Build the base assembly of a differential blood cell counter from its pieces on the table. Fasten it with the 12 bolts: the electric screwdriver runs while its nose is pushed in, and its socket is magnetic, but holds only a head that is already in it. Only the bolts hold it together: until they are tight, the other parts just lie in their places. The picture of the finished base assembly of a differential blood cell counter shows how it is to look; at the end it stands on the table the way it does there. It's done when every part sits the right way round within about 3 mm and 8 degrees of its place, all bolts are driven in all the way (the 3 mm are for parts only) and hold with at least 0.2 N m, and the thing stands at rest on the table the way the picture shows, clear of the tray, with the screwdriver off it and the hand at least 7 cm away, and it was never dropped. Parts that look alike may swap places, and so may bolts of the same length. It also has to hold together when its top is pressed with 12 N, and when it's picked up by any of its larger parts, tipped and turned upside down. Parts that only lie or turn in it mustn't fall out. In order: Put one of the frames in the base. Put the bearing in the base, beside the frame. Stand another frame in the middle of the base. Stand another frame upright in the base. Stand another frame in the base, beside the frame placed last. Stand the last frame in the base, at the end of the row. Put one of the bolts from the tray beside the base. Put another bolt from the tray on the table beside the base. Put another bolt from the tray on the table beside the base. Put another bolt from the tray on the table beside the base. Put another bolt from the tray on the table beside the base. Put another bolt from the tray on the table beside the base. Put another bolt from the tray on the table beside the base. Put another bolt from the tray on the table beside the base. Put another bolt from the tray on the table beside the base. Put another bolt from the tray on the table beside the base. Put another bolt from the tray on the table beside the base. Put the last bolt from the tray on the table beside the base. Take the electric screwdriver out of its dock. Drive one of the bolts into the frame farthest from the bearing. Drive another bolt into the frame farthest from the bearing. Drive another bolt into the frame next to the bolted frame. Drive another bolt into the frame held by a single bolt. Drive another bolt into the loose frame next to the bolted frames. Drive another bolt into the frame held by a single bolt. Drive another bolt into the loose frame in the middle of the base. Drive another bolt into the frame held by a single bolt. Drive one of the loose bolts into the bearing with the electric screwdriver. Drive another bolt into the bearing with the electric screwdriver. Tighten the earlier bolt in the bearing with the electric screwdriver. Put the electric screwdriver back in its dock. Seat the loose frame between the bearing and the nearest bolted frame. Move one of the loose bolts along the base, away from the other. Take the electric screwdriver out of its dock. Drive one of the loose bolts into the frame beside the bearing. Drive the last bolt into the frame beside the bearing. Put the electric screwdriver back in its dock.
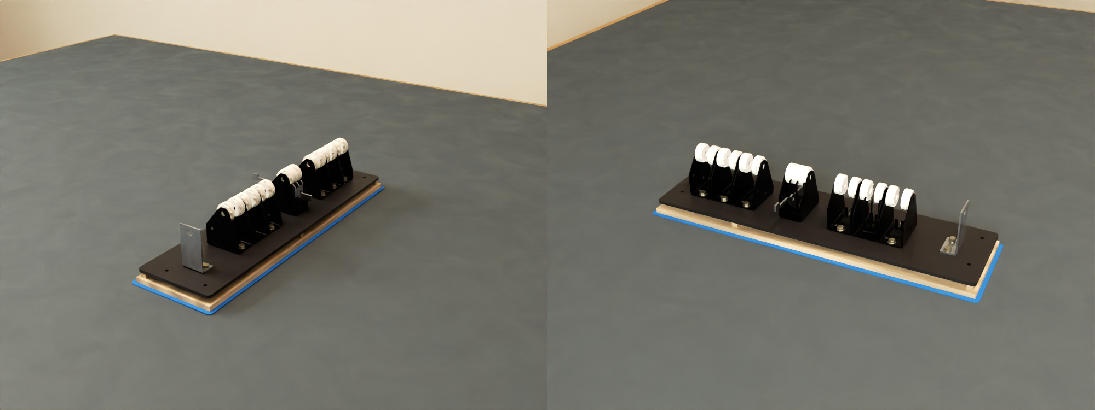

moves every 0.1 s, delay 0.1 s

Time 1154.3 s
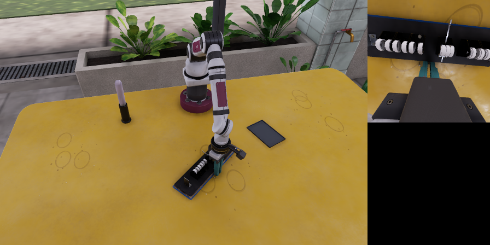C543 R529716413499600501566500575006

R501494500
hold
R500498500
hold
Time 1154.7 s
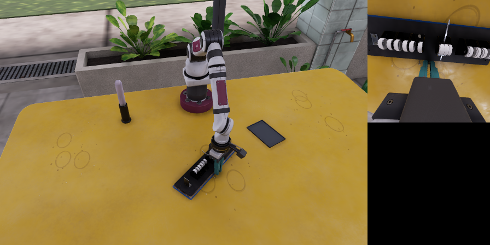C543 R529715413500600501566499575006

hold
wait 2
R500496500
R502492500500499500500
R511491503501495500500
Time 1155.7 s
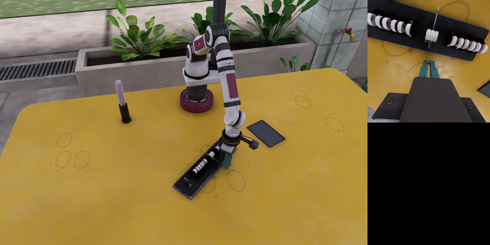C543 R543711420499600501547500588006

R547500530501478499500
R543499532501477499500
R540498533501477499500
R538499534501478499500
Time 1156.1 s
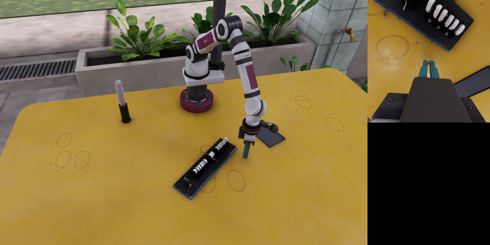C543 R562710433498600500515500599006

R536500535501478499500
R534500538501477499500
R532500540501476499500
R531499541501476500500
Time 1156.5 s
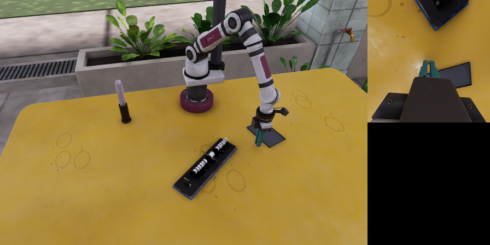C543 R575710447498600500485500599006

R529500541501477500500
R523503536502481499500
R516506529502485499500
R508509519501491499500
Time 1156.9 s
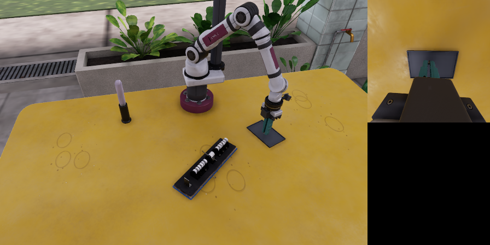C543 R586711463498600500455499589006

R503511509
R501509502501499500500
R500506500
R500504500
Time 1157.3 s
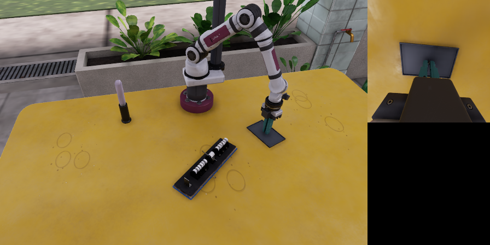C543 R588715467498600501450499586006

hold
R500501500
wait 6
R500501500500500500515
R500501500500500500506
hold
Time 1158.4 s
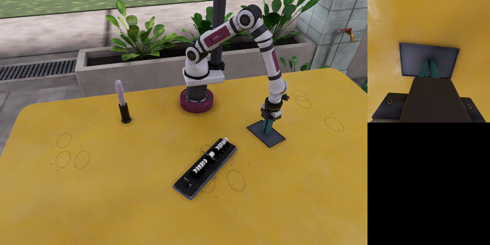C543 R588716467499600501450499587006

hold
hold
hold
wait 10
R500498500
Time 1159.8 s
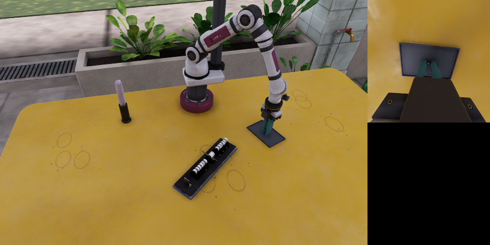C543 R588716467499600500450499587012

R500492500
R497488497500499500500
R489488490500495500500
R483491485500491500500
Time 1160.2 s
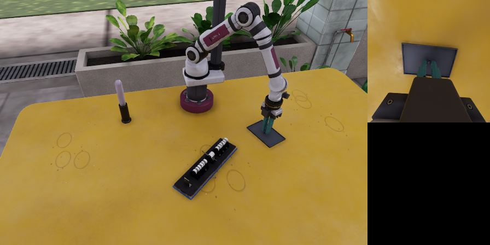C543 R586711465499600500447499585012

R482495483500490500500
R484498486500492501500
R491499493
R498499498499499500500
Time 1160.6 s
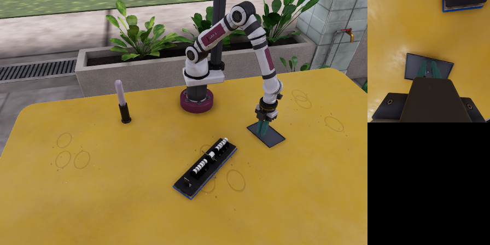C543 R580710459499600501438499578012

hold
hold
hold
hold
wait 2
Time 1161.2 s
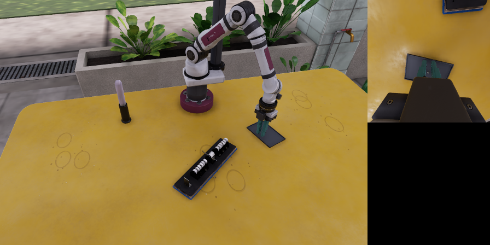C543 R580710459499600500438500578012

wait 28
R506501506500506500500
R514503513500515500500
R519504516500519500500
R519504516500518500500
